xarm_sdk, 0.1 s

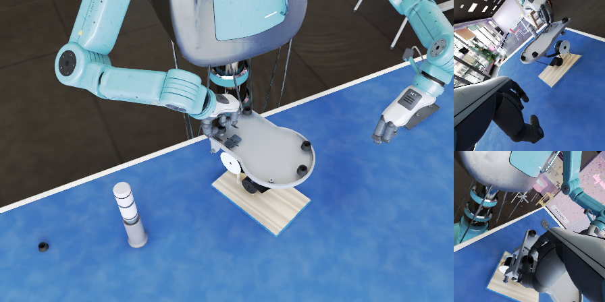R 338 -184 199, 0 0 -100, -17 99 0, 9, tips 17 30 107, 18 62 108, 6 45 62. L 518 156 191, 0 0 -100, -26 97 0, 21, tips 17 -22 106, 17 -72 108, 6 -43 74. Base. Camera 963 -477 980, -56 28 -78, 44 90 0
right.set_servo_cartesian([338.4, -184.1, 198.7, -180.0, 0.0, -170.3])
right.set_gripper_position(77)
right.move_thumb(17.2, 29.7, 107.1)
right.move_index(17.8, 62.0, 108.3)
right.move_middle(6.3, 44.9, 62.5)
left.set_servo_cartesian([518.3, 155.7, 191.3, 179.9, 0.1, -165.1])
left.set_gripper_position(184)
left.move_thumb(17.1, -21.9, 106.4)
left.move_index(16.8, -71.8, 108.1)
left.move_middle(6.4, -43.5, 74.0)
base.move(0.0, 0.0, 0.0)

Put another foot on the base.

right.set_servo_cartesian([338.4, -184.1, 193.7, -180.0, 0.0, -170.2])
right.set_gripper_position(0)
right.move_thumb(17.0, 34.4, 104.2)
right.move_index(18.9, 54.9, 104.5)
right.move_middle(6.3, 44.9, 62.4)
left.set_servo_cartesian([518.3, 155.7, 191.2, 179.9, 0.1, -165.1])
left.set_gripper_position(181)
left.move_thumb(17.0, -22.0, 106.5)
left.move_index(16.8, -71.9, 108.0)
left.move_middle(6.4, -43.5, 74.1)
